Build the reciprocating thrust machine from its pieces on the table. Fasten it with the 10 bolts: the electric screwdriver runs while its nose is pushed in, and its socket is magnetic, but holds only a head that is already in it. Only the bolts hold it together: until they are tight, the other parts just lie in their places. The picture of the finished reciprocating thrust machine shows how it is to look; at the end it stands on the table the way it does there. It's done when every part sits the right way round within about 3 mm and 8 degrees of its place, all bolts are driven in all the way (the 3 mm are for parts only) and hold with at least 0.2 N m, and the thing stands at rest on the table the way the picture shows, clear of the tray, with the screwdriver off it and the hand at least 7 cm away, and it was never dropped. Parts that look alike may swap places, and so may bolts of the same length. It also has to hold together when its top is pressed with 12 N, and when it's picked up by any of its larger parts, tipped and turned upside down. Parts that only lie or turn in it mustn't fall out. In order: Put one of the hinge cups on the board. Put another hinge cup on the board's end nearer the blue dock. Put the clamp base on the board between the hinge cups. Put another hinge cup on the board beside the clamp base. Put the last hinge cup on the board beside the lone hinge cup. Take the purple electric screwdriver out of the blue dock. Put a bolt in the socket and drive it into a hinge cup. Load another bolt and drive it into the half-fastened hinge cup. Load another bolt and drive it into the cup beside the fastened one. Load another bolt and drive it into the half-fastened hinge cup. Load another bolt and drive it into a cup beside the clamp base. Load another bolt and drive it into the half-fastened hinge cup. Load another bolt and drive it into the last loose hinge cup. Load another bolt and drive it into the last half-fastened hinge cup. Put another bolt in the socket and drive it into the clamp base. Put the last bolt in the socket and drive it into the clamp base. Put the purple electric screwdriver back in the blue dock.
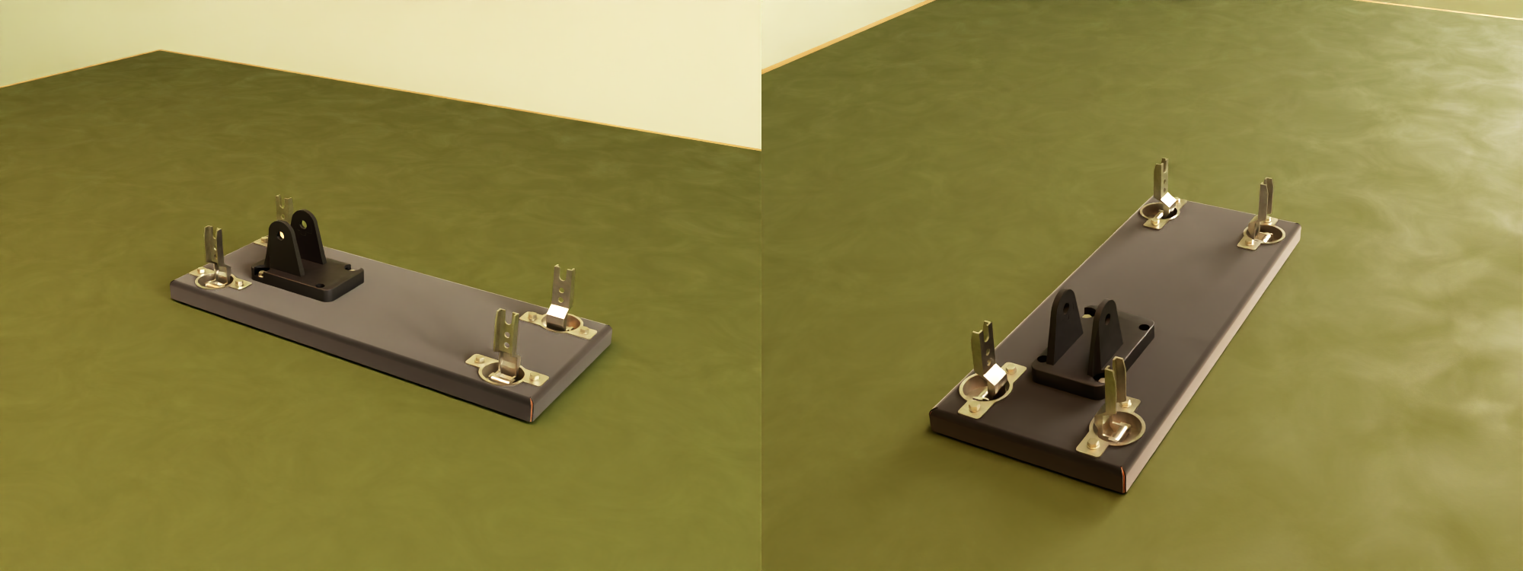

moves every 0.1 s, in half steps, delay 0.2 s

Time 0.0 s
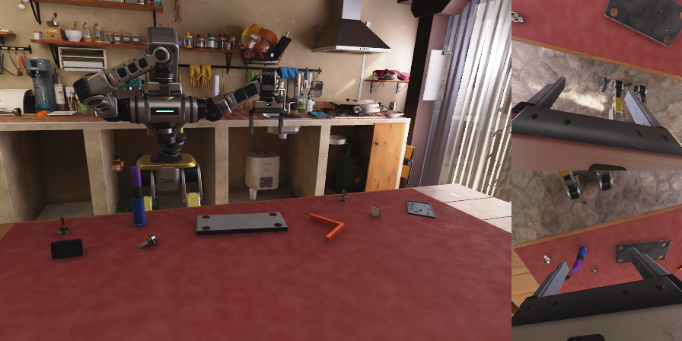C517 R421541532500600500596500529110e356517531 L512556564499600500404500471110e515507636

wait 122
R500496500 L500496500
R500482500e500482500 L500482500e500482500
R500464500e500464500 L500464500e500464500
R500456500e499454498 L500456500e500454500
R500460500e499458498 L500460500e500456500
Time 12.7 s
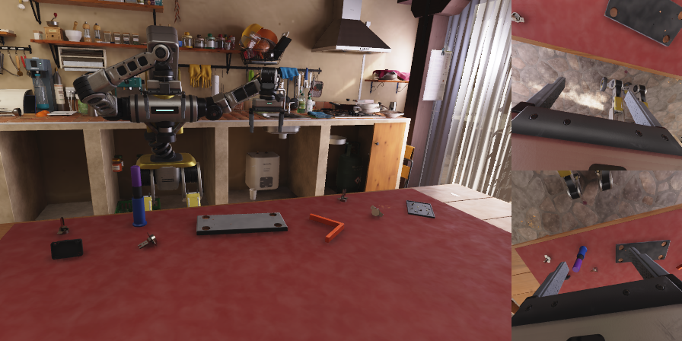C517 R421537532500600500596500529110e356513532 L512552564499600501404500471110e515503636

R500470500 L500468500
R500484500
L500496500
hold
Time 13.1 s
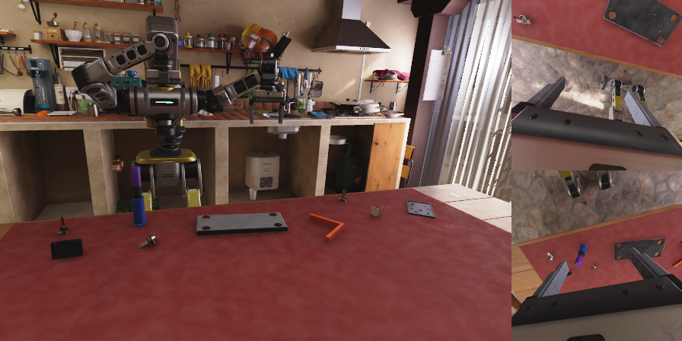C517 R421530532500600500596500529110e356507531 L512545564500600500404500471110e515497636

hold
hold
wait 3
B507500500
B519500500
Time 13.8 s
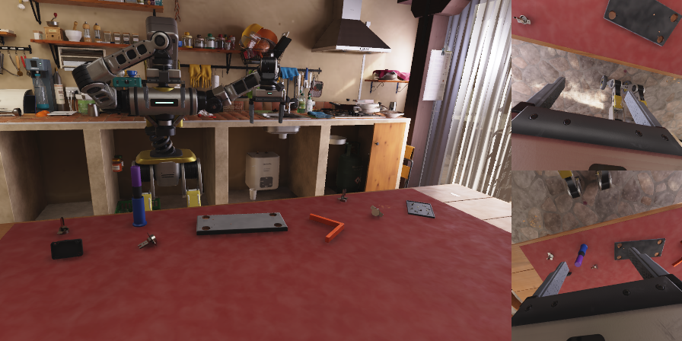C517 R421530532500600500596500529110e356507532 L512545564500600500404500471110e515497636

B533500501
L502504496 B545500501
R502502496 L502502499 B554500501
B559500501
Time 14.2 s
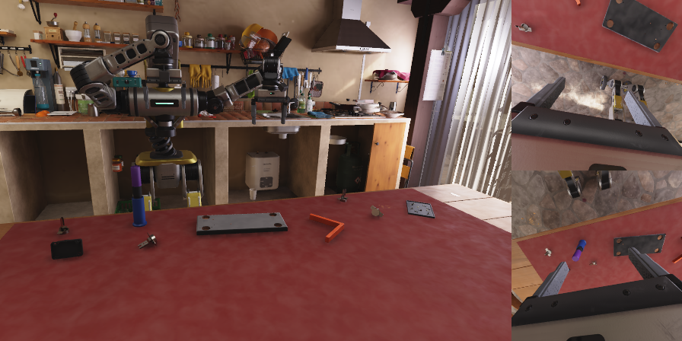C517 R425530520500600500595500530110e360507519 L516545552500600500404500471110e519497624

R502502499 B561500502
B558500502
B552500501
B543500500
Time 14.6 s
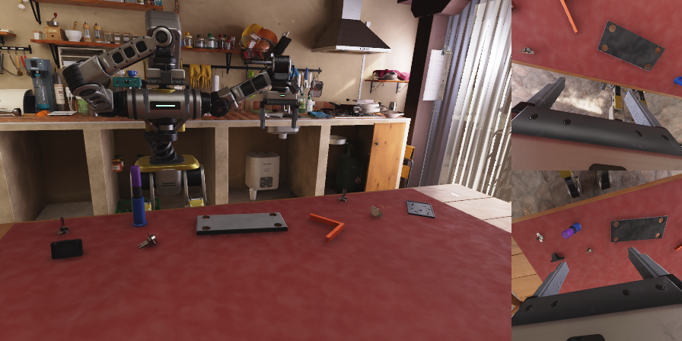C517 R433530495500600500595500530110e368507494 L524545528499600501405500470110e526497600

B531500500
B517500501
hold
R496498505 L499498503
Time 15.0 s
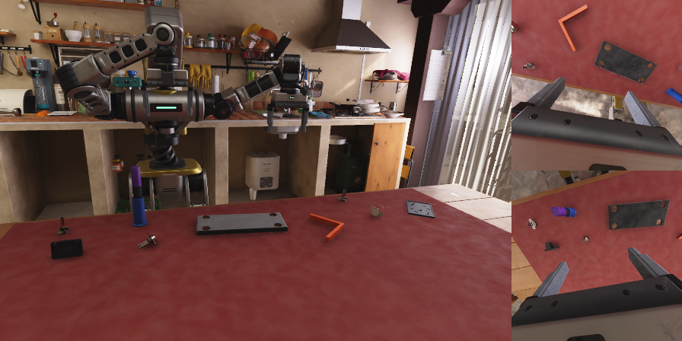C517 R438530481500600500595500530110e373507480 L529545514499600501405500470110e531497586

R497498502
L499500498
hold
hold
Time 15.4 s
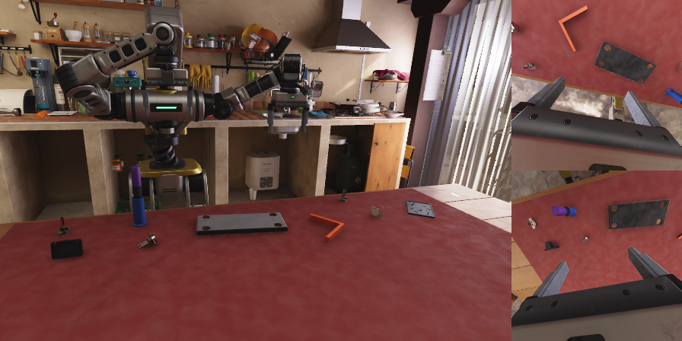C517 R437530482500600500595500530110e373507481 L528545514499600501405500470110e531497586

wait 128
L501502502
L511508507498500501500
L522518515496498500460
L540532530493496500460
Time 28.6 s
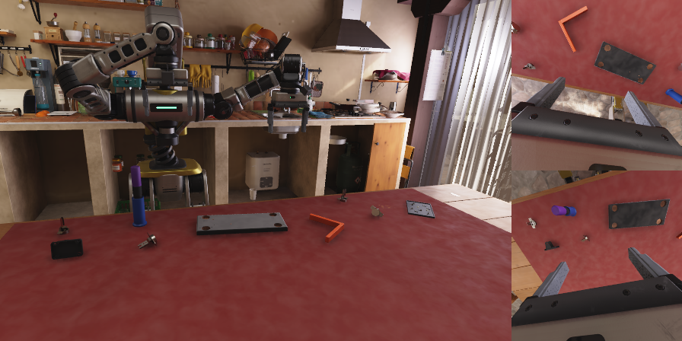C517 R437530482500600500595500530110e373507481 L528545514500600500405500470110e531497586

L554544540490496499460
L562552547490496499460
L566554549491496501500
L567554547493494500500
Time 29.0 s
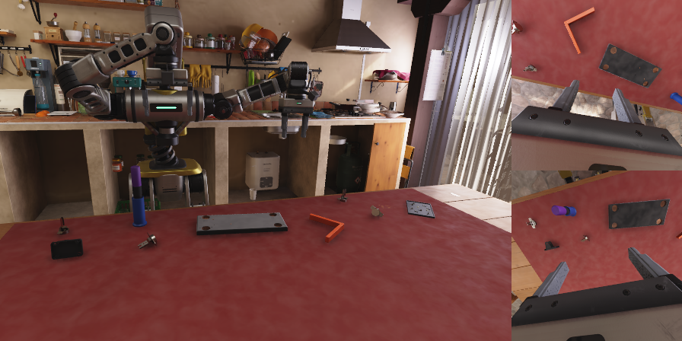C517 R437530482500600500595500530110e373507481 L537552520499600495405498468062e535508595

L566554545494494497500e498648513
L565554548496494498500e488616512
L567552551499494498500e484568523
L568552553e483536531
